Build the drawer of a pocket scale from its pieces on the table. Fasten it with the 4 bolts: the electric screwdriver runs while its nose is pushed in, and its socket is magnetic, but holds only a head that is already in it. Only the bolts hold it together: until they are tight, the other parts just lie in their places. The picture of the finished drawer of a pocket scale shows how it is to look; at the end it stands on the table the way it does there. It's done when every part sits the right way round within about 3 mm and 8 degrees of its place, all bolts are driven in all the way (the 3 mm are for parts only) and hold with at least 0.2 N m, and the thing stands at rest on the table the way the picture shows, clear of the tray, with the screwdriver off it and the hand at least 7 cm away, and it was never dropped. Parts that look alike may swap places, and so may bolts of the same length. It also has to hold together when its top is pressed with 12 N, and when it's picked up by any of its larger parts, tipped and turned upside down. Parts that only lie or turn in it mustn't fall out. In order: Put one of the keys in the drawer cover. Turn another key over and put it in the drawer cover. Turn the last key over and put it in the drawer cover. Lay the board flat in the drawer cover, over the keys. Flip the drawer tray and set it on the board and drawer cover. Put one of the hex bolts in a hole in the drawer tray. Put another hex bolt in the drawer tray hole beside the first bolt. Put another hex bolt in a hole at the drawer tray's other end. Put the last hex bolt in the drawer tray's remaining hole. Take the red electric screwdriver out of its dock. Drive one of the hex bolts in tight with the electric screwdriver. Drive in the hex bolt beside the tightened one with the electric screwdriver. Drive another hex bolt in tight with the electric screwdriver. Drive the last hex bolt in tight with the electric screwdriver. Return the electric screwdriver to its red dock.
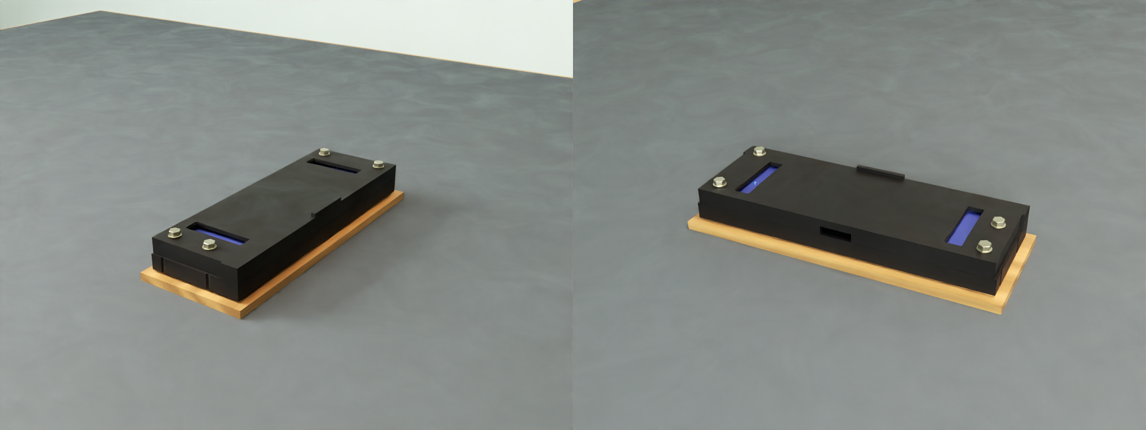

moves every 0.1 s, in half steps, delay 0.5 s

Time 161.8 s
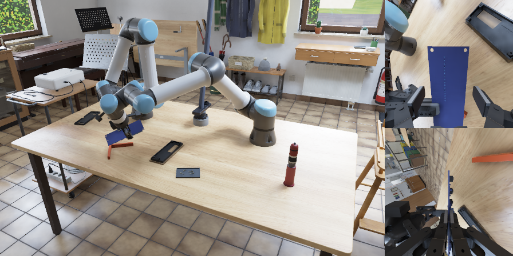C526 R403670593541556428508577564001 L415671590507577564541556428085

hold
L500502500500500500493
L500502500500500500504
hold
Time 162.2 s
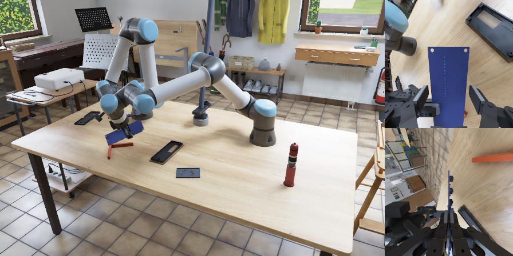C526 R403671594541556428508576564001 L415671590507577564541556428063

hold
hold
hold
hold
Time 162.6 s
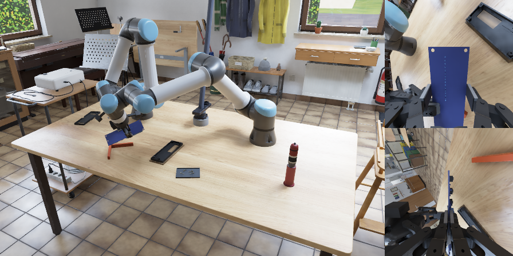C526 R403671593541556428507576564001 L415671590507577564541556428062

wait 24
R500500500499500498516
hold
hold
hold
R499498503
R497494506 L501500497
R491490514 L506504494499500498500
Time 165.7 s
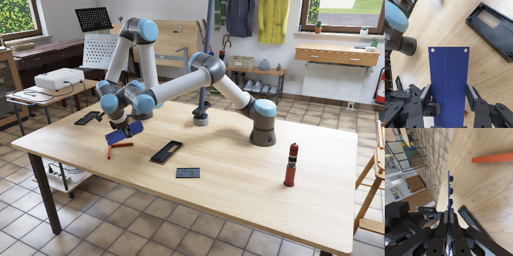C526 R403670593541556428508577564024 L415671590507577564541556428062

R485488524502502499500 L512510493495496498500
R477488537506508499540 L520514496490492498500
R465492550510514497540 L530518502486486499500
R459500560511518494540 L540522508482482496500
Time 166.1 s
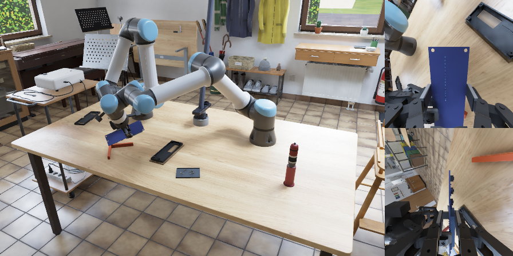C526 R403670594542556428508577564022 L415671590507577564541556428062

R457510568517524493528 L550522514477478494500
R454514572520528491500 L552522518472474494500
R450514572520532491500 L551522516469474494500
R446516574522532491500 L551524516471474493500
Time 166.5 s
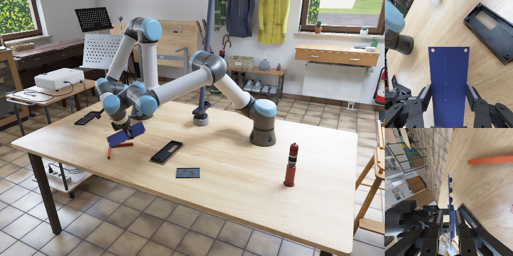C526 R399668599540556428510576565027 L418673589507579561544553428062

R446518576523532492500 L551522516472474494500
R446518576523532492500 L550524514472474494500
R447518576522532491500 L552526513471474493500
R449518575522532491500 L553528515473476492500
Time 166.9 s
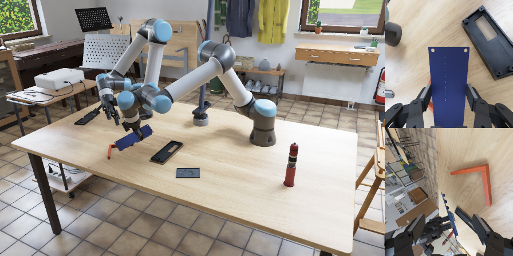C526 R389670615530562427529567569086 L429679592500588547560538429063

R449518575523530492500 L553524519474476493500
R448518577522530491500 L553522519474476493500
R446520578524532490500 L550524514477478494500
R447520576524532490500 L546526505481484494500
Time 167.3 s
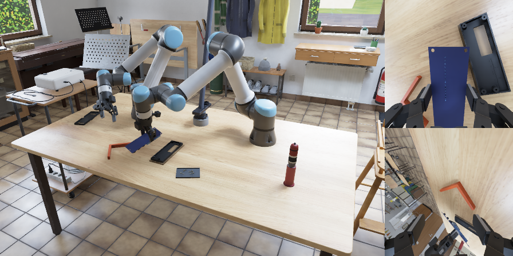C526 R377673631517571431550554568086 L440685595497596527575520437063

R448520573522532491500 L538526498486490496500
R447520576522532491500 L528524494492494498500
R448520577522532491500 L519520492
R448520577522532491500 L511512494
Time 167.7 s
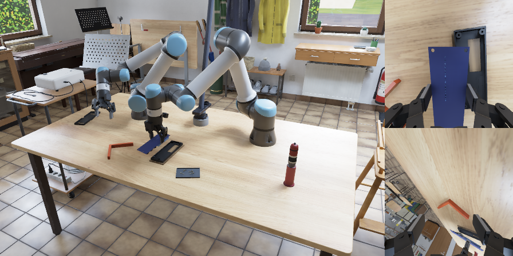C526 R366677647508579439568540561086 L452690599498600508586506449063

R452522575522532491500
R452522575522532491500
R449520575522532491500
R446518574523532492500
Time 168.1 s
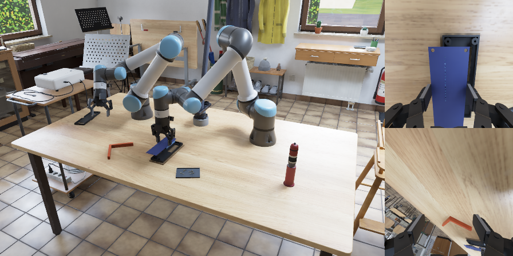C526 R356681661502586449582528550086 L459695599500600500589500455063

R447516576523532492500
R448516577520532491500
R448518577520532491500
R452518575522532491500
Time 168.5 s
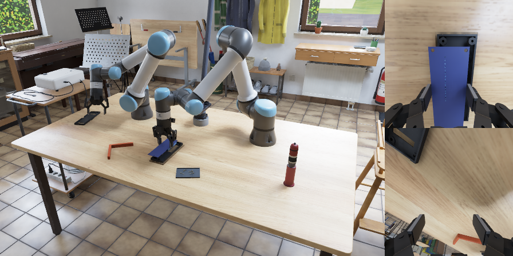C526 R346686678498593462594515532086 L460697598500600500589500455063

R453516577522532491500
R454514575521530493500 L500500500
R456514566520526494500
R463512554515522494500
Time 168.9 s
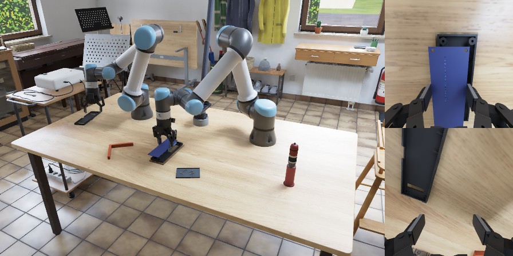C526 R333690696498598478600503508085 L460697598500600500589500455063

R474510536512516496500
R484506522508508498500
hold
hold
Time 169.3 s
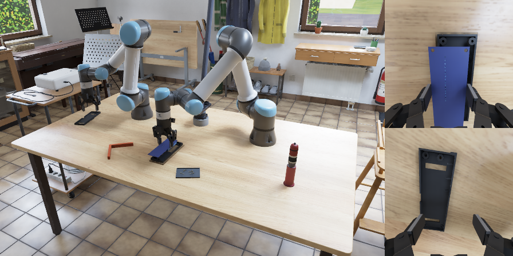C526 R325692710502600491599497488086 L460697598500600500589500455063

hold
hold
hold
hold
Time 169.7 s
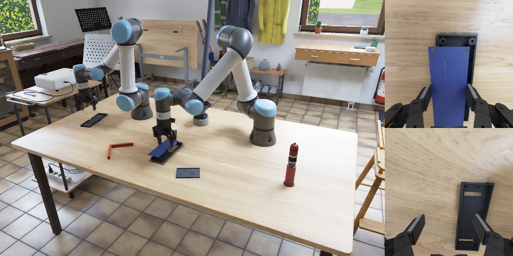C526 R319694719505600499597495475086 L460697598500600500589500455063

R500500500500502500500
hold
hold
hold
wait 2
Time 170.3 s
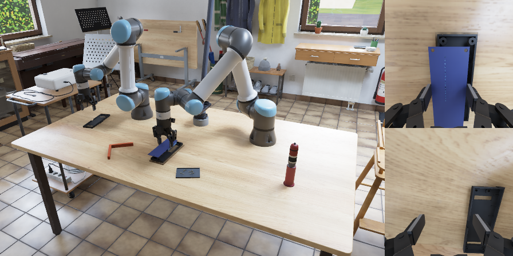C526 R319695719505600499597495475086 L460697598500600500589500455063

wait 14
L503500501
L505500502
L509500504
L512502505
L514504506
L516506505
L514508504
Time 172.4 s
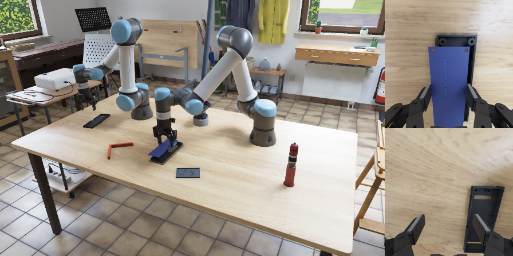C526 R319695719505600499597495475086 L461697598500600500589500455063

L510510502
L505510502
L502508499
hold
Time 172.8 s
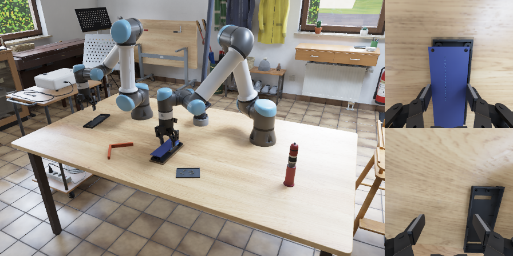C526 R319695719505600499597495475086 L464698599500600500589500455063

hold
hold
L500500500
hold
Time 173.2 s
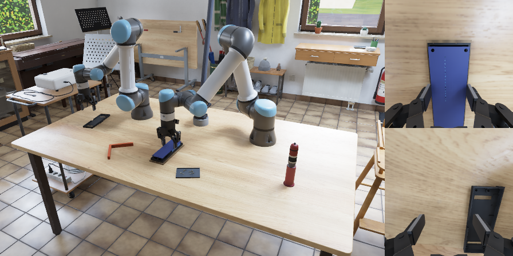C526 R319695719505600499597495475086 L465700599500600500589500455063

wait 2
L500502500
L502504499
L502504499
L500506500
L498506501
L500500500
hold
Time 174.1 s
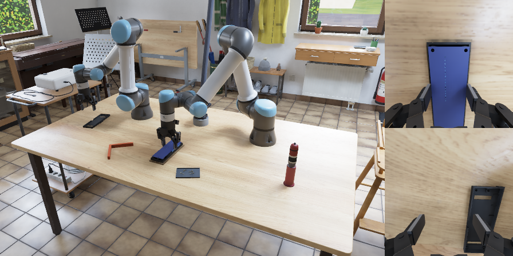C526 R319695719505600499597495475086 L465701599500600500589500455063

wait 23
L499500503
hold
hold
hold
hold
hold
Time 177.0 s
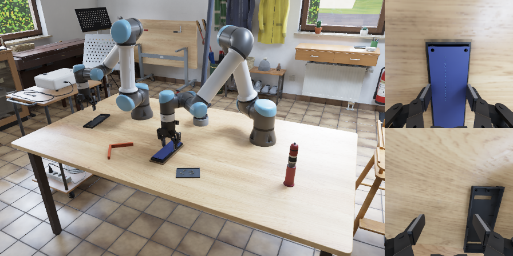C526 R319695719505600499597495475086 L465701599500600500589500455063

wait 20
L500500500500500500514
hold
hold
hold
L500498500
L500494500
